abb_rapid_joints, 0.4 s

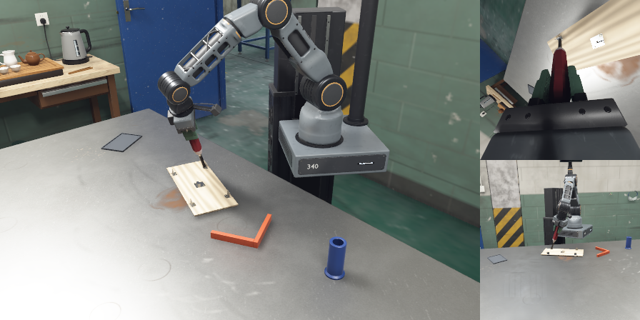R joints 75 30 99 -22 70 29, 104 -421 946, -42 18 -89, 90 -1 -43, 28. Torso joints 480. Base. Camera 1313 -375 1477, -88 8 -47, 9 100 -2
MoveAbsJ [74.9,29.9,99.3,-22.0,69.8,29.4], vmax, fine, tool0;
g_MoveTo 28.4;
Set_torso [480.2];
Set_base [0.0,0.0,0.0];

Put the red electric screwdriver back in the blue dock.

MoveAbsJ [74.8,29.4,99.1,-22.0,70.6,29.3], vmax, fine, tool0;
g_MoveTo 0.0;
